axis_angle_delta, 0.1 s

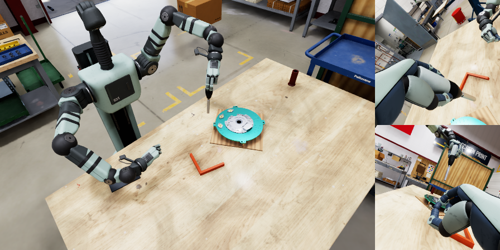R 469 -36 106, -39 66 -64, 24 75 62, 0, tips 16 35 90, 17 45 91, 6 38 53, -8 36 47. L 515 271 339, 6 -17 -98, -70 70 -16, 27, tips 13 -19 104, 20 -59 105, 6 -59 105, -8 -36 47. Base. Camera 1124 -329 983, -56 41 -72, 65 75 -7

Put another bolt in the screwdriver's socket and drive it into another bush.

right position: 1.0 2.9 0.4; rotation: 0.28 0.84 -0.47 8.6; thumb: 0.1 0.8 -0.4; index: 0.1 -1.0 -0.7; ring: 0.0 0.0 0.0
left position: 0.4 -1.6 0.7; rotation: -0.12 -0.24 -0.96 3.6; gripper: 1.2; thumb: 0.3 -2.9 -1.1; index: -0.2 1.5 -0.5; middle: 0.0 1.2 -0.4
base: 0.0 0.0 0.0
